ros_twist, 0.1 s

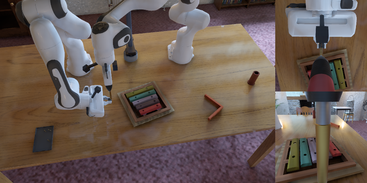R 453 -185 109, 1 99 -15, 100 -1 0, 2. L 454 -175 306, 0 0 -100, -100 0 0, 35. Camera 1261 -161 1137, -63 11 -77, 16 99 0

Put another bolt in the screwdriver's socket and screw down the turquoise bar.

right_twist: {linear: {x: 0.000, y: 0.000, z: 0.000}, angular: {x: 0.00, y: 0.00, z: 0.00}}
right_gripper: {position: 0.000}
left_twist: {linear: {x: -0.002, y: -0.001, z: -0.027}, angular: {x: 0.00, y: 0.00, z: 0.00}}
left_gripper: {position: 0.025}
